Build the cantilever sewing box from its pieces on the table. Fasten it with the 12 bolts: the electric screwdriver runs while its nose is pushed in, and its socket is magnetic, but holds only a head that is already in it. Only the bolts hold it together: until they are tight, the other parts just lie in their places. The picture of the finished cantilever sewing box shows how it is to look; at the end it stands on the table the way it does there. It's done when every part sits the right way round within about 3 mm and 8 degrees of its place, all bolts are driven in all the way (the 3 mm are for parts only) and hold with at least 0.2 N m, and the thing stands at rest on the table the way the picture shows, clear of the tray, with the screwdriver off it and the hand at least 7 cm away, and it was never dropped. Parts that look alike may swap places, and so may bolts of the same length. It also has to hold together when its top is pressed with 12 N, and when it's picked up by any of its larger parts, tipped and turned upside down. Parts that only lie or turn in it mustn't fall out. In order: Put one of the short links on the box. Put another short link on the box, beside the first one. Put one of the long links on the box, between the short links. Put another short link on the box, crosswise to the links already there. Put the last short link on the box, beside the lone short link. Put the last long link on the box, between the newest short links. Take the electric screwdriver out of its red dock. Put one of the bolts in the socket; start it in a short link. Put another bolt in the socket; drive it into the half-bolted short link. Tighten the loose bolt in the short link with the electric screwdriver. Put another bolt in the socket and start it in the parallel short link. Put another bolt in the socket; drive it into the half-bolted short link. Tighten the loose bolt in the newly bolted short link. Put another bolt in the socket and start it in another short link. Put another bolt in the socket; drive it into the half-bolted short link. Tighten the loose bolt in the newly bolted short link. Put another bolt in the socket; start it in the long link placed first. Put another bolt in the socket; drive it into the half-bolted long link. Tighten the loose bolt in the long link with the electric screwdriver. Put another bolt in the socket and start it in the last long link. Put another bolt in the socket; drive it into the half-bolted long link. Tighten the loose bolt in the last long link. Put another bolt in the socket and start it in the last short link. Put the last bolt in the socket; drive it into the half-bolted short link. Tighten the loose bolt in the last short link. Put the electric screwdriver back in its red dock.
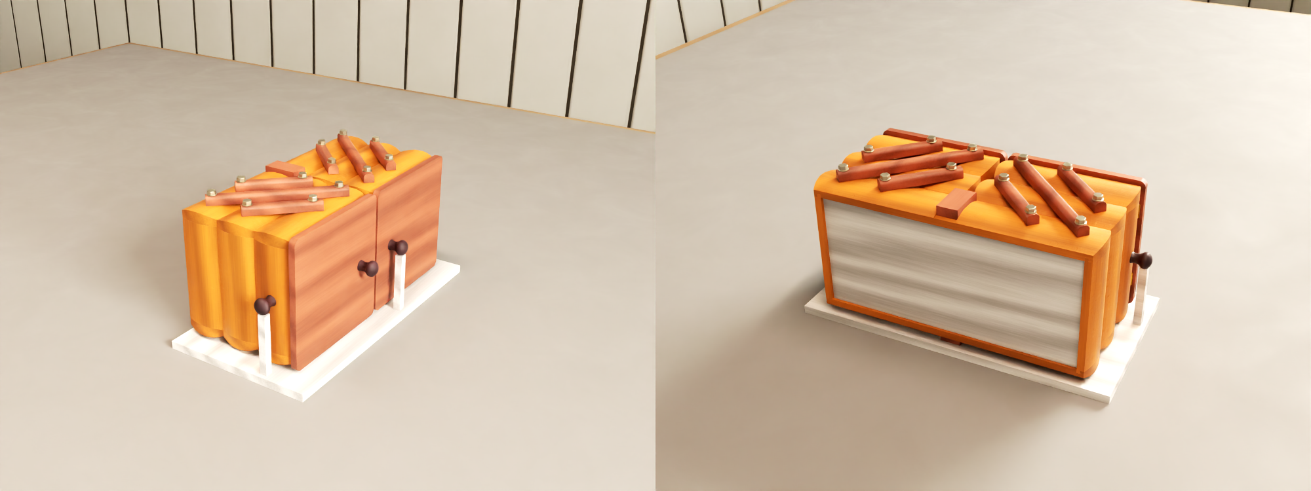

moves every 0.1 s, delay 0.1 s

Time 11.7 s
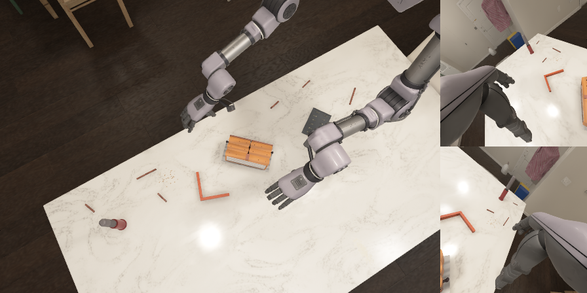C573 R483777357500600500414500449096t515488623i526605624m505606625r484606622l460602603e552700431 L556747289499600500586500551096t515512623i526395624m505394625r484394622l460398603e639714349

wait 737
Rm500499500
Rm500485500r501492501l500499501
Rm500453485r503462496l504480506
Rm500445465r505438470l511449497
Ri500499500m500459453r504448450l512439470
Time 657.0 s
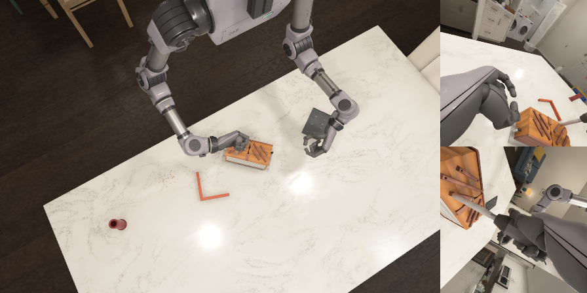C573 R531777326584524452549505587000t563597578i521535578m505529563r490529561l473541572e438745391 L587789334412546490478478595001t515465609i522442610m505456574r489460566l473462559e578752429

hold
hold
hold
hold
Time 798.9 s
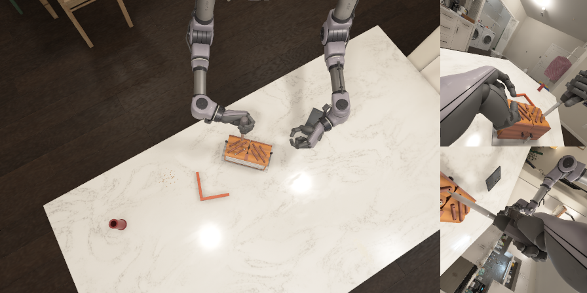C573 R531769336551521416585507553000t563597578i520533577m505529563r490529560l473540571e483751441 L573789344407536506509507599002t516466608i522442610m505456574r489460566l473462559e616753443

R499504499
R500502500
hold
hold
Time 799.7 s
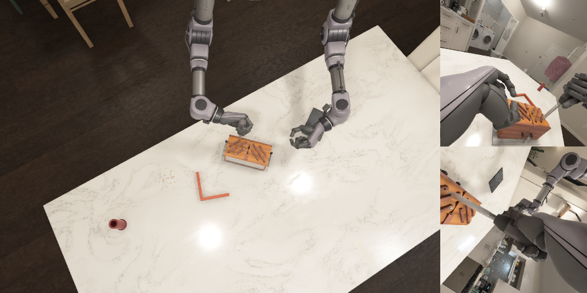C573 R530771336549523416585507552000t563597578i520533577m505529563r490529560l473540571e482751440 L573789344407536506509507599002t516466608i522442610m505456574r489460566l473462559e616753443

hold
hold
hold
hold
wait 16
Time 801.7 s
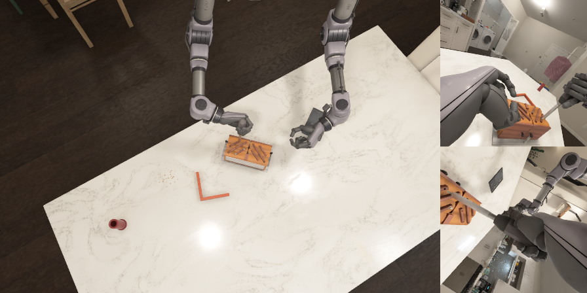C573 R530771336549523416585507552000t563597578i520533577m505529563r490529560l473540571e482751440 L573789344407536506509507599002t516466608i522442610m505456574r489460566l473462559e616753443

hold
hold
hold
hold
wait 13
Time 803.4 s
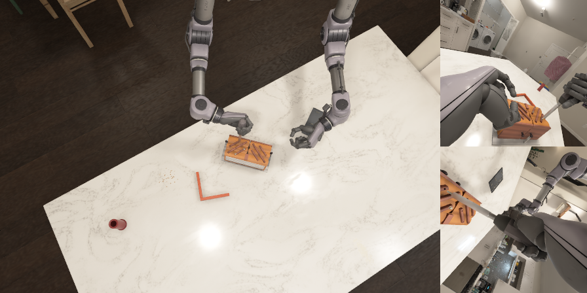C573 R530771336549523416585507552000t563597578i520533577m505529563r490529560l473540571e482751440 L573789344407536506509507599002t516466608i522442610m505456574r489460566l473462559e616753443

hold
hold
hold
hold
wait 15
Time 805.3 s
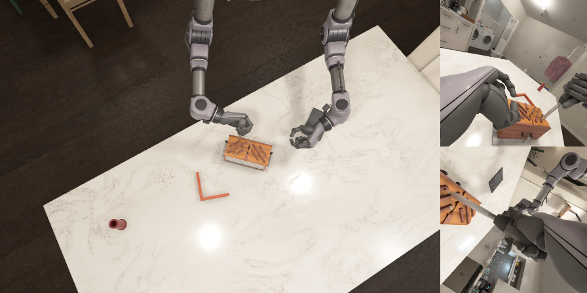C573 R530771336549523416585507552000t563597578i520533577m505529563r490529560l473540571e482751440 L573789344407536506509507599002t516466608i522442610m505456574r489460566l473462559e616753443

hold
hold
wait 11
R499501501
R499502502
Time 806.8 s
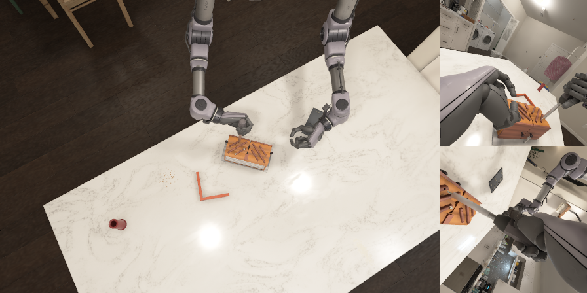C573 R530771336549523416585507552000t563597578i520533577m505529563r490529560l473540571e482751440 L573789344407536506509507599002t516466608i522442610m505456574r489460566l473462559e616753443

hold
hold
R500499499
hold
hold
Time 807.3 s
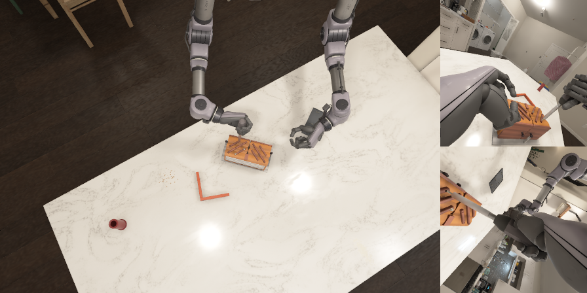C573 R529772336549523416585507552000t563597578i520533577m505529563r490529560l473540571e482751441 L573789344407536506509507599002t516466608i522442610m505456574r489460566l473462559e616753443

hold
hold
hold
hold
hold
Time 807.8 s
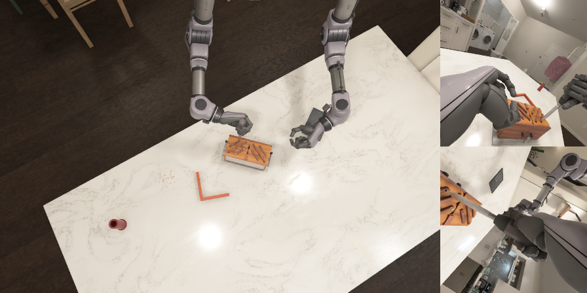C573 R529772336549523416585507552000t563597578i520533577m505529563r490529560l473540571e482751441 L573789344407536506509507599002t516466608i522442610m505456574r489460566l473462559e616753443

hold
hold
hold
hold
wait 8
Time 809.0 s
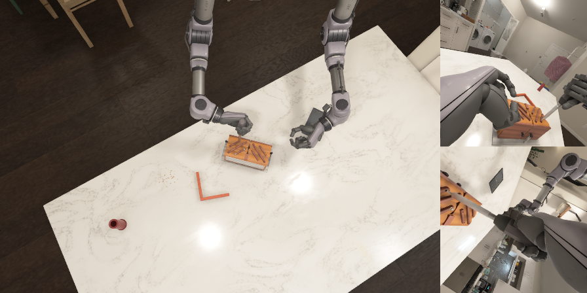C573 R529772336549523416585507552000t563597578i520533577m505529563r490529560l473540571e482751441 L573789344407536506509507599002t516466608i522442610m505456574r489460566l473462559e616753443

hold
hold
hold
hold
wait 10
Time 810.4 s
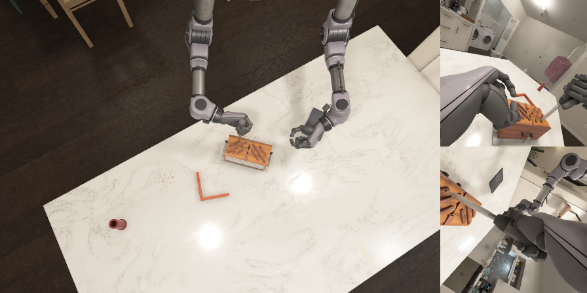C573 R529772336549523416585507552000t563597578i520533577m505529563r490529560l473540571e482751441 L573789344407536506509507599002t516466608i522442610m505456574r489460566l473462559e616753443

hold
hold
hold
hold
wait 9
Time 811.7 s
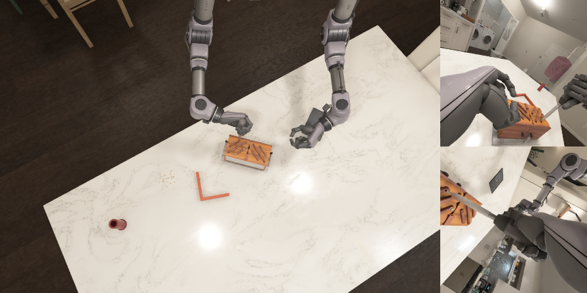C573 R529772336549523416585507552000t563597578i520533577m505529563r490529560l473540571e482751441 L573789344407536506509507599002t516466608i522442610m505456574r489460566l473462559e616753443

hold
hold
hold
hold
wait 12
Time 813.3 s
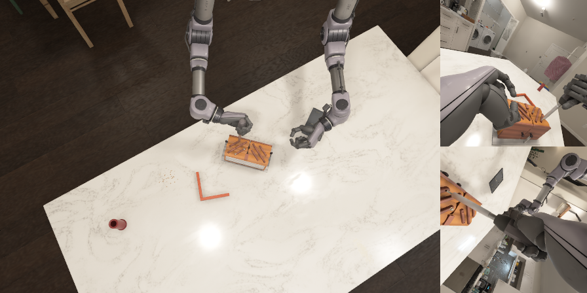C573 R529772336549523416585507552000t563597578i520533577m505529563r490529560l473540571e482751441 L573789344407536506509507599002t516466608i522442610m505456574r489460566l473462559e616753443

hold
R499499500
hold
hold
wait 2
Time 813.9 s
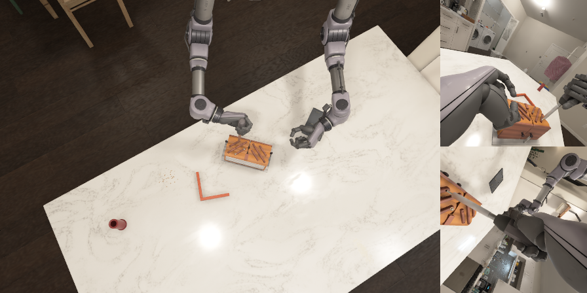C573 R529772336549523416585507552000t563597578i520533577m505529563r490529560l473540571e482751441 L573789344407536506509507599002t516466608i522442610m505456574r489460566l473462559e616753443

hold
hold
hold
hold
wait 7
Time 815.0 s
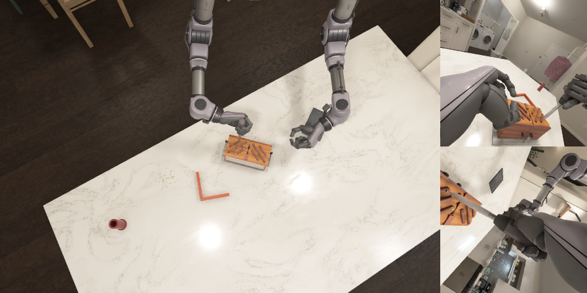C573 R529772336549523416585507552000t563597578i520533577m505529563r490529560l473540571e482751441 L573789344407536506509507599002t516466608i522442610m505456574r489460566l473462559e616753443

hold
hold
hold
hold
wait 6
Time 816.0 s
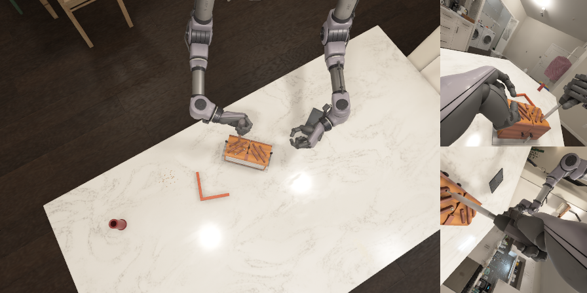C573 R529772336549523416585507552000t563597578i520533577m505529563r490529560l473540571e482751441 L573789344407536506509507599002t516466608i522442610m505456574r489460566l473462559e616753443

hold
hold
hold
hold
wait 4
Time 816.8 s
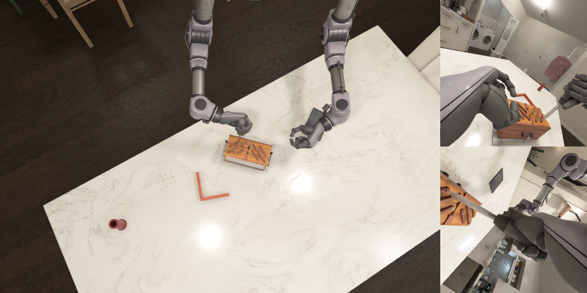C573 R529772336549523416585507552000t563597578i520533577m505529563r490529560l473540571e482751441 L573789344407536506509507599002t516466608i522442610m505456574r489460566l473462559e616753443

hold
hold
hold
hold
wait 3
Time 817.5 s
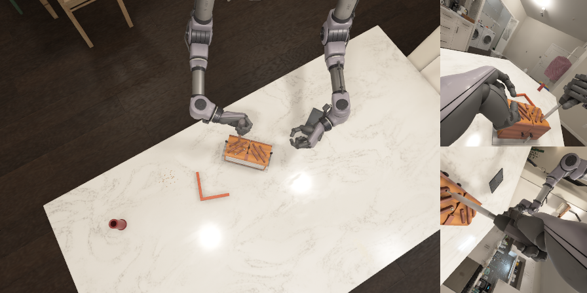C573 R529772336549523416585507552000t563597578i520533577m505529563r490529560l473540571e482751441 L573789344407536506509507599002t516466608i522442610m505456574r489460566l473462559e616753443

hold
hold
hold
hold
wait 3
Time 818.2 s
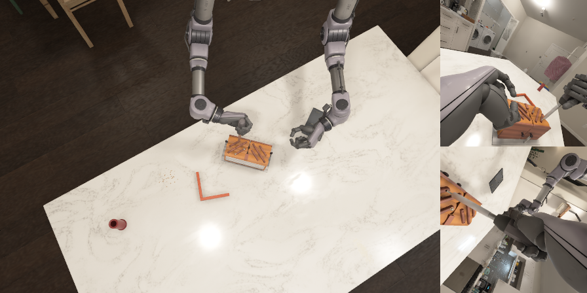C573 R529772336549523416585507552000t563597578i520533577m505529563r490529560l473540571e482751441 L573789344407536506509507599002t516466608i522442610m505456574r489460566l473462559e616753443

hold
hold
hold
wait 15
R499502500
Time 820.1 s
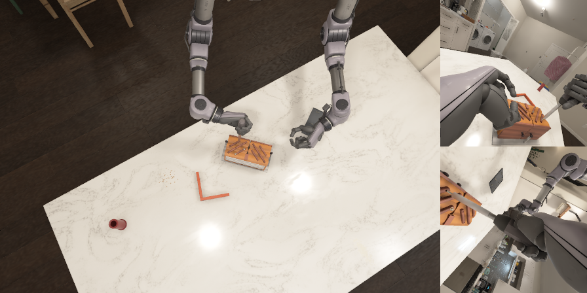C573 R529772336549523416585507552000t563597578i520533577m505529563r490529560l473540571e482751441 L573789344407536506509507599002t516466608i522442610m505456574r489460566l473462559e616753443

R499504500
R500503501
R502500501
hold
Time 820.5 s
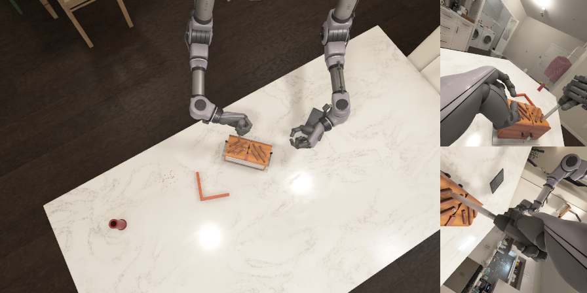C573 R529773337549523416585507552000t563597578i520533577m505529563r490529560l473540571e482751441 L573789344407536506509507599002t516466608i522442610m505456574r489460566l473462559e616753443

hold
hold
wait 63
R500503501
R499506501
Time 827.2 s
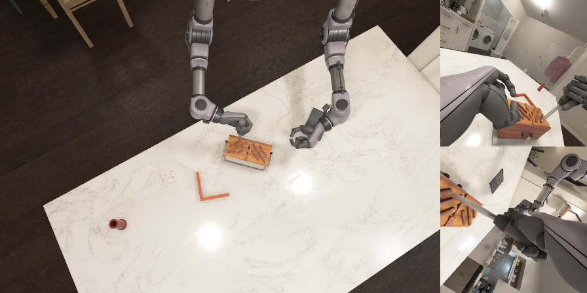C573 R529773337549523416585507552000t563597578i520533577m505529563r490529560l473540571e482751441 L573789344407536506509507599002t516466608i522442610m505456574r489460566l473462559e616753443

R499506501
R500502500
R500501500
R500500500
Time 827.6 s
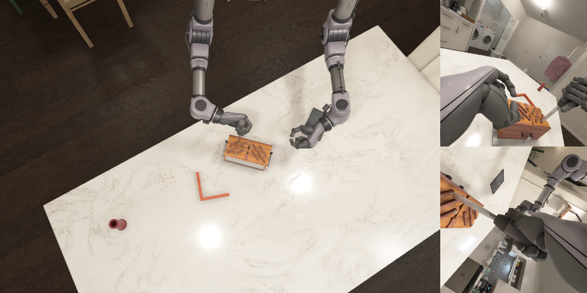C573 R529774337549524416585506552000t563597578i520533577m505529563r490529560l473540571e482751441 L573789344407536506509507599002t516466608i522442610m505456574r489460566l473462559e616753443

hold
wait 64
R500498501
R500496501
R499495500
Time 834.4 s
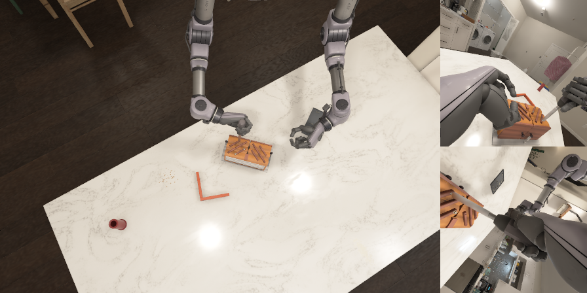C573 R529774337549524416585507552000t563597578i520533577m505529563r490529560l473540571e482751441 L573789344407536506509507599002t516466608i522442610m505456574r489460566l473462559e616753443

R499495498
hold
hold
hold
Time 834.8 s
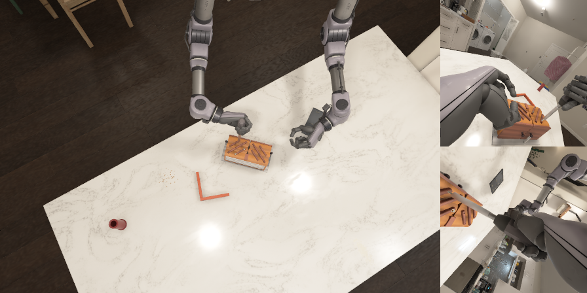C573 R529773337549524416585507552000t563597578i520533577m505529563r490529560l473540571e482751441 L573789344407536506509507599002t516466608i522442610m505456574r489460566l473462559e616753443

hold
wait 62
R500501500
R500506500
R501508500
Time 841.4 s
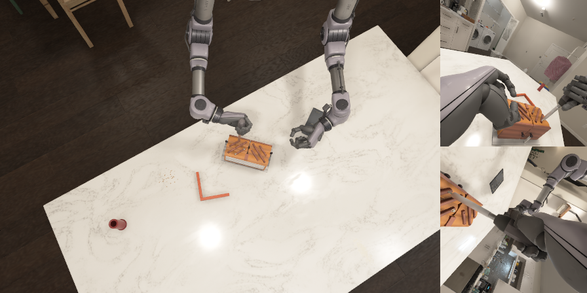C573 R529774337549523416585507552000t563597578i520533577m505529563r490529560l473540571e482751441 L573789344407536506509507599002t516466608i522442610m505456574r489460566l473462559e616753443

R500504499
R499501500i500500495
R499500500
R499500501
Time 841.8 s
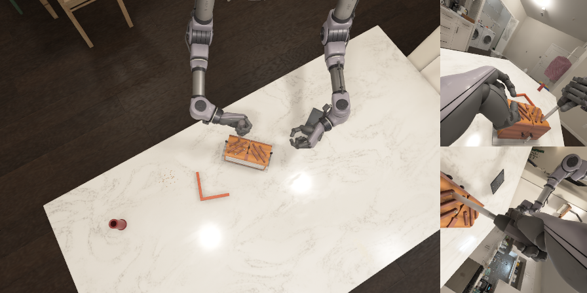C573 R529775337549524416585506552000t563597578i520533577m505529563r490529560l473540571e482751441 L573789344407536506509507599002t516466608i522442610m505456574r489460566l473462559e616753443

hold
hold
hold
R500500500
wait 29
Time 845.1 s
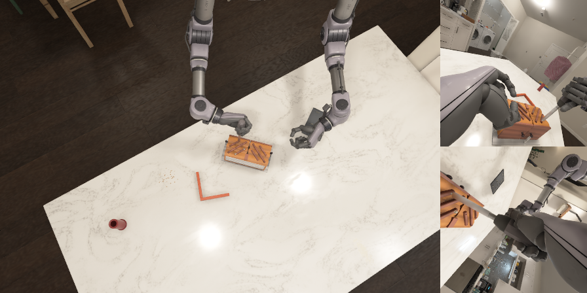C573 R529775337549524416585506552000t563597578i520533577m505529563r490529560l473540571e482751441 L573789344407536506509507599002t516466608i522442610m505456574r489460566l473462559e616753443

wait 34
R500501500
R500502500
R500503500
hold
R499503501
R499503501
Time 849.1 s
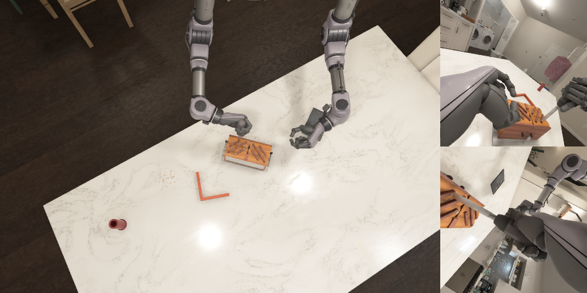C573 R529775336549524416585506552000t563597578i520533577m505529563r490529560l473540571e482751441 L573789344407536506509507599002t516466608i522442610m505456574r489460566l473462559e616753443

hold
R500503501
hold
R500503501
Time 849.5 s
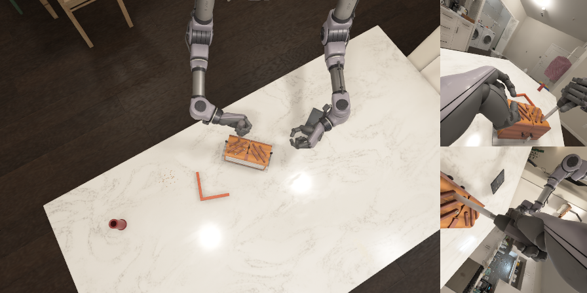C573 R529775336549524416585506552000t563597578i520533577m505529563r490528560l473540571e482751441 L573789344407536506509507599002t516466608i522442610m505456574r489460566l473462559e616753443

R500503501
hold
R500503501
hold
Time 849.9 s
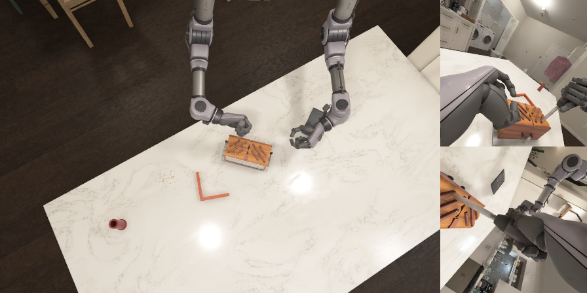C573 R529775336549524416585506552000t563597578i520533577m505529563r490528560l473540571e482751441 L573789344407536506509507599002t516466608i522442610m505456574r489460566l473462559e616753443

hold
hold
hold
hold
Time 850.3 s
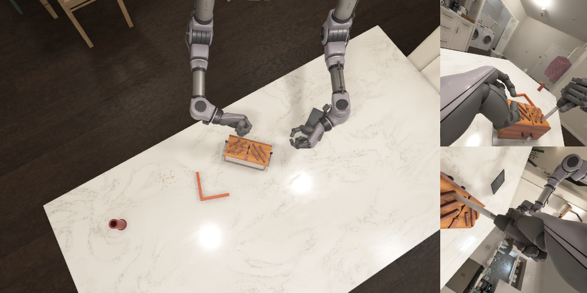C573 R529775336549524416585506552000t563597578i520533577m505529563r490529560l473540571e482751441 L573789344407536506509507599002t516466608i522442610m505456574r489460566l473462559e616753443

hold
hold
hold
hold
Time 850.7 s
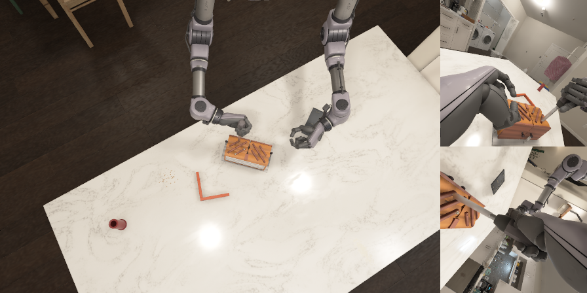C573 R529775336549524416585506552000t563597578i520533577m505529563r490529560l473540571e482751441 L573789344407536506509507599002t516466608i522442610m505456574r489460566l473462559e616753443

hold
hold
hold
hold
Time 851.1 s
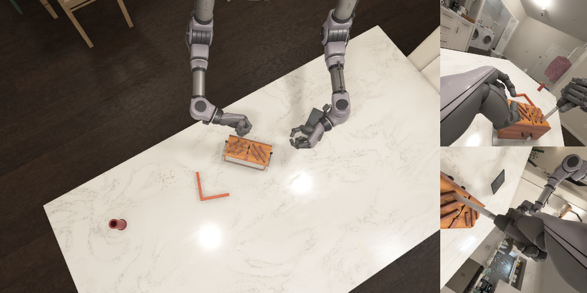C573 R529776336549524416585506552000t563597578i520533577m505529563r490529560l473540571e482751441 L573789344407536506509507599002t516466608i522442610m505456574r489460566l473462559e616753443

hold
hold
hold
hold
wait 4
